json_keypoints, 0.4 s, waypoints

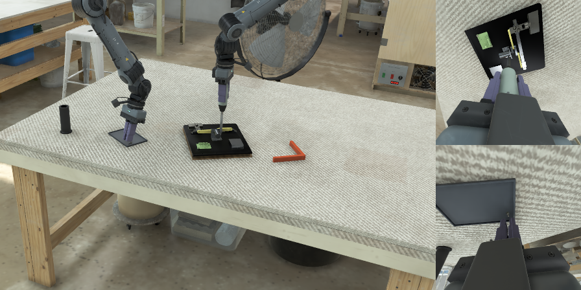R 178 -372 793, 10 -29 -95, 95 32 0, 7. L 307 -26 962, 1 1 -100, -71 70 0, 35. Base. Camera 1857 -953 1663, -77 45 -45, 48 87 6
{"right": {"points": [165.7, -337.5, 907.2, 164.8, -376.6, 792.9, 190.4, -368.0, 792.9]}, "left": {"points": [305.5, -27.0, 1082.4, 287.3, -6.9, 962.4, 326.2, -45.2, 962.5]}, "base": [0.0, 0.0, 0.000]}

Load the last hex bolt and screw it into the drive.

{"right": {"points": [165.6, -338.7, 898.7, 162.6, -376.9, 784.2, 189.8, -368.1, 784.1]}, "left": {"points": [306.3, -26.4, 1076.0, 300.2, -18.3, 956.0, 314.8, -32.6, 956.0]}}
